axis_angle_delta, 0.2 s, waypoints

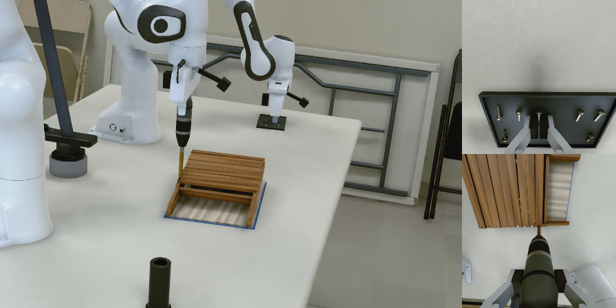R 335 -62 249, 0 0 -100, 11 -99 0, 37. L 429 721 16, 0 0 -100, 14 -99 0, 2. Camera 830 -1692 751, -21 92 -34, 97 25 8

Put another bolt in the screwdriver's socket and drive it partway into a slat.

right position: 0.0 0.0 -0.1; rotation: -0.89 0.45 0.08 0.1; gripper: 0.1
left position: 0.0 0.0 0.7; rotation: -0.32 0.00 0.95 0.2; gripper: 0.0
